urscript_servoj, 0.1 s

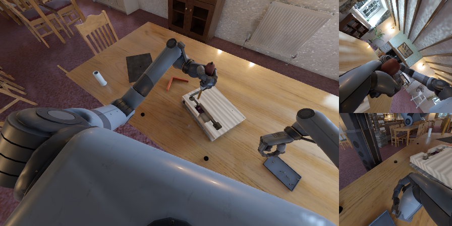R joints 16 68 -32 92 103 -100 -61, 348 -387 57, -59 -20 -78, -8 98 -19, 0, tips 17 39 107, 24 51 109, 6 44 68, -13 41 60. L joints 29 18 -14 92 119 -93 25, 437 -18 309, -91 -42 1, -42 91 0, 0, tips 38 -58 105, 24 -37 70, 6 -36 70, -12 -32 65. Torso joints 672. Base. Head 21 62. Camera 110 23 648, 44 17 -88, 36 -93 0
servoj([0.2799, 1.1783, -0.5552, 1.6075, 1.8000, -1.7432, -1.0703]) # right
rq_move(255) # right
set_thumb([0.017, 0.039, 0.107]) # right
set_index([0.024, 0.051, 0.109]) # right
set_middle([0.006, 0.044, 0.068]) # right
set_ring([-0.013, 0.041, 0.060]) # right
servoj([0.5138, 0.3190, -0.2410, 1.6064, 2.0814, -1.6265, 0.4310]) # left
rq_move(255) # left
set_thumb([0.038, -0.058, 0.105]) # left
set_index([0.024, -0.037, 0.070]) # left
set_middle([0.006, -0.036, 0.070]) # left
set_ring([-0.012, -0.032, 0.065]) # left
set_torso([0.672])
set_base([0.000, 0.000, 0.0000])
set_head([0.3657, 1.0858])

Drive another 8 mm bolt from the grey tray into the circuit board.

servoj([0.2840, 1.1594, -0.5401, 1.5468, 1.8647, -1.7291, -0.8385]) # right
rq_move(254) # right
set_thumb([0.018, 0.041, 0.106]) # right
set_index([0.024, 0.049, 0.107]) # right
servoj([0.5142, 0.3211, -0.2414, 1.6116, 2.0791, -1.6258, 0.4304]) # left
set_thumb([0.037, -0.062, 0.103]) # left
set_index([0.024, -0.045, 0.057]) # left
set_middle([0.008, -0.044, 0.057]) # left
set_ring([-0.011, -0.042, 0.055]) # left
set_base([0.000, 0.000, -0.0003])
